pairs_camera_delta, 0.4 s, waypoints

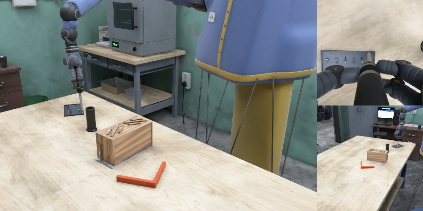R -391 -83 1489, 12 97 19, 27 16 -95, 19, tips 0 -25 158, 15 18 160, -15 15 161. Base. Camera 593, 0 -93 -37

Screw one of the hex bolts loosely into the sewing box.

position x=-9 y=-2 z=+20 rotation rx=-5.7 ry=+25.0 rz=-1.8 grip=-15 thumb thumb_x=+0 thumb_y=+13 thumb_z=-7 index index_x=+0 index_y=-13 index_z=-7 middle middle_x=+0 middle_y=-11 middle_z=-5
